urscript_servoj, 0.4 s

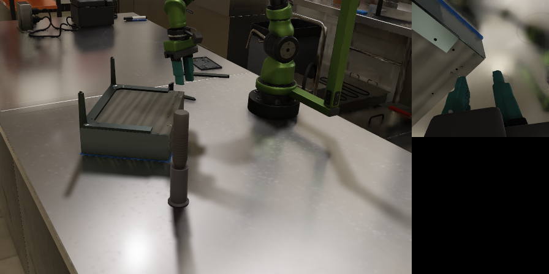R joints 10 10 -9 120 -10 68 30, 301 -75 124, -9 14 -99, -95 -30 4, 32. Camera 977 1098 604, -49 -75 -44, -85 52 5
servoj([0.1797, 0.1771, -0.1523, 2.0899, -0.1698, 1.1938, 0.5161])
rq_move(168)

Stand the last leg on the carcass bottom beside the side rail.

servoj([0.3232, 0.1876, -0.2331, 2.2463, -0.1642, 0.9069, 0.2564])
